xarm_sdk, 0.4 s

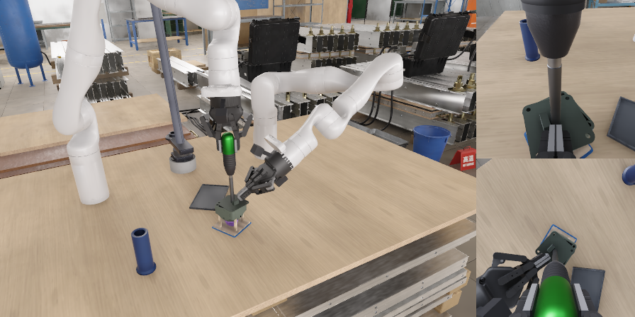R 425 6 257, 2 1 -100, -52 -86 -2, 32. L 429 48 99, -5 -84 -54, -100 7 -1, 0. Camera 1184 -330 605, -82 39 -43, 45 89 -3
right.set_servo_cartesian([425.0, 5.8, 257.2, -179.1, -0.8, -31.1])
right.set_gripper_position(320)
left.set_servo_cartesian([428.7, 48.1, 99.1, -178.9, -57.5, -94.9])
left.set_gripper_position(0)

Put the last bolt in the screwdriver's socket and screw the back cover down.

right.set_servo_cartesian([423.6, 4.4, 251.3, -180.0, -0.6, -31.1])
right.set_gripper_position(4)
left.set_servo_cartesian([428.7, 49.1, 95.5, -179.2, -57.1, -94.7])
left.set_gripper_position(2)
